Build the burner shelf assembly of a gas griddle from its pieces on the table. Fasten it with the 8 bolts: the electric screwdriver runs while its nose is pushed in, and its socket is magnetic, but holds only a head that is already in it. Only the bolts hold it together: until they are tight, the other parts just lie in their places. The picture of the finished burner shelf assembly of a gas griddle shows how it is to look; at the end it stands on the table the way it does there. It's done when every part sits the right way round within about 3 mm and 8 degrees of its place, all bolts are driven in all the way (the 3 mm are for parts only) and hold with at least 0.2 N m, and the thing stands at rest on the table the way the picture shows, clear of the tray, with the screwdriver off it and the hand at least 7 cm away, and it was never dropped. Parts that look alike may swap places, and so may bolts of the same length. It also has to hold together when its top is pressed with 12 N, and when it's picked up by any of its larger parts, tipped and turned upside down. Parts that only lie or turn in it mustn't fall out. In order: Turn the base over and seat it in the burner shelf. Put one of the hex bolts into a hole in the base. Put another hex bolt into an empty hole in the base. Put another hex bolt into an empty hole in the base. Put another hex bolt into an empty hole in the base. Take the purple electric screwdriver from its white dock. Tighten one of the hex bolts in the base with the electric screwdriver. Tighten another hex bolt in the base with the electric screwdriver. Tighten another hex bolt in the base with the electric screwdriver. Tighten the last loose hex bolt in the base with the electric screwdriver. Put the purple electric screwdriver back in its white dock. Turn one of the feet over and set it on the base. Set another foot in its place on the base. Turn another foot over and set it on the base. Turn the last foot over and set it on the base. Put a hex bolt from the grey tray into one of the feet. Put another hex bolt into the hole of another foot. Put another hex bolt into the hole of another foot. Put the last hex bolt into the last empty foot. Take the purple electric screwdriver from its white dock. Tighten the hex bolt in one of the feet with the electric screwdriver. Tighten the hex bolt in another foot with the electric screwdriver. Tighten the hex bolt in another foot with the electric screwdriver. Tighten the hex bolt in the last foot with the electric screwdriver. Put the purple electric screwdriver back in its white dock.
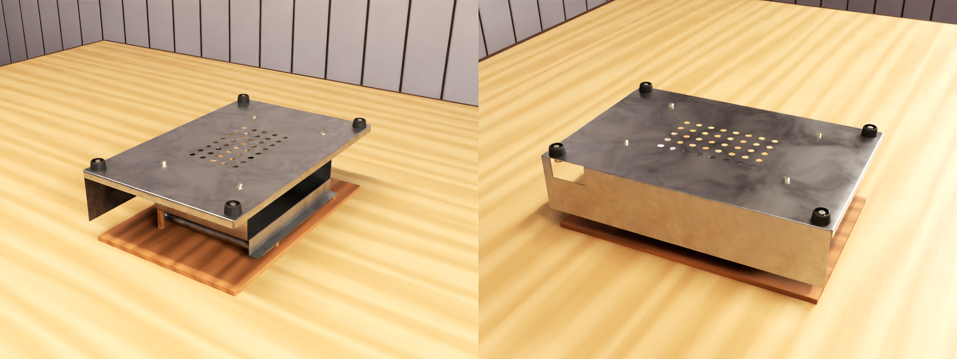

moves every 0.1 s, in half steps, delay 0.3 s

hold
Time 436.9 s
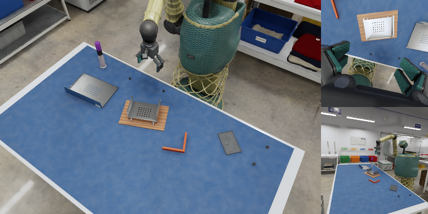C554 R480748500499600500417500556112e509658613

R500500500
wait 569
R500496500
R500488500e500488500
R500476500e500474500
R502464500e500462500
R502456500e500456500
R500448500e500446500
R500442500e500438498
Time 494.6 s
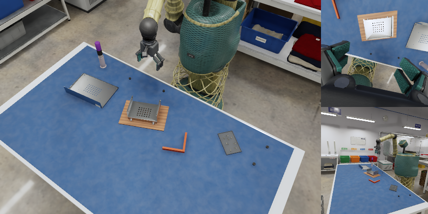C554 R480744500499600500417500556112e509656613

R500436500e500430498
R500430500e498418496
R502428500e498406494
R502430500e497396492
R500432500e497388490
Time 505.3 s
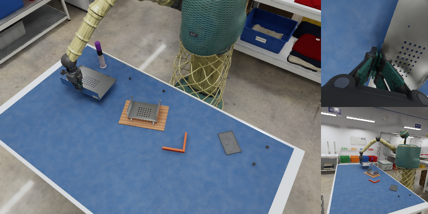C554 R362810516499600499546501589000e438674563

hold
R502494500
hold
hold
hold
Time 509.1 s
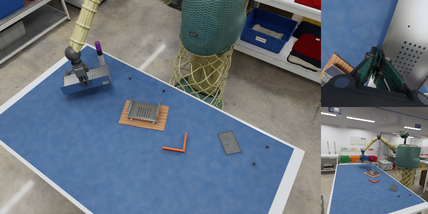C554 R377802514511599487470515594000e430662585

R546496495486466495500
R550494495488464497500
R555494493488464497500
R557494494488464499500
R556496496490464499500
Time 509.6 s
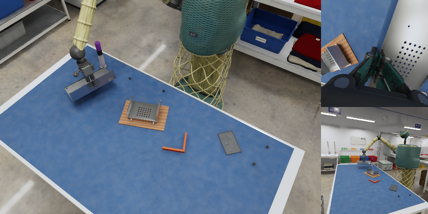C554 R389802513521596479442529576000e421663598

R558496496490464501500
R561498494492464503500
R563498494492464505500
R564498496494462506500
R562496496496462506500
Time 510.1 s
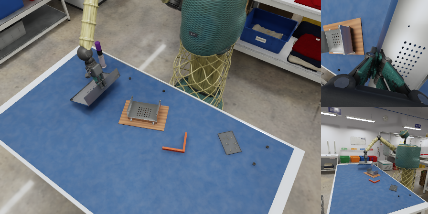C554 R403801511529593477421536550000e417665606

R560496496497462508500
R561496494497462510500
R558496496495464510500
R556496496497464512500e515488483
R552496497497462512500
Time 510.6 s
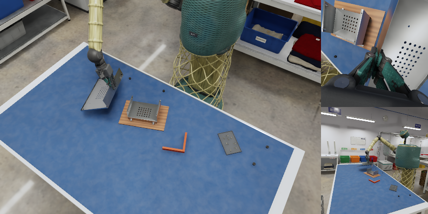C554 R421802510531593484407534512000e418664605

R554496495497462512500
R552496495497464514500
R550496495499464514500
R548496495499464514500
R546498495497464514500
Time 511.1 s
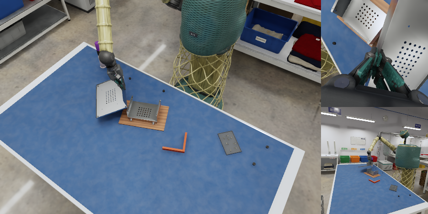C554 R436801509527596491406524476000e422661600

R546496495497462514500
R544496495499462514500
R544496497499464514500
R542496495497464512500
R540496497497464512500
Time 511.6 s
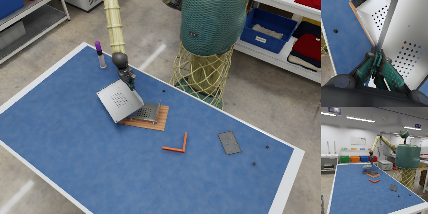C554 R449801507517599498419513443000e431656591

R540496499497464512500
R538496496495464512500
R538496494495462512500
R536496496495462510500
R536496496495462508500
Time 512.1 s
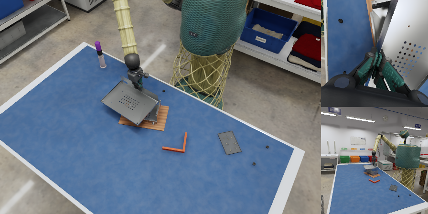C554 R459801507508600501440505420000e441652583

R532504498494466506500
R526516498494472504500
R518526499496482502500
R508530499
R502524500498498502500
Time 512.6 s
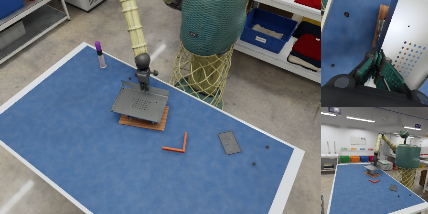C554 R470802506500600498475498403000e448649578

hold
R500498500
hold
hold
hold
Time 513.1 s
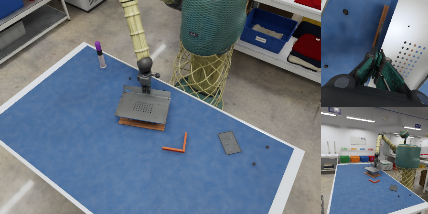C554 R472808506499600498481497402000e450652572

hold
R502496500496500500500
hold
hold
hold
hold
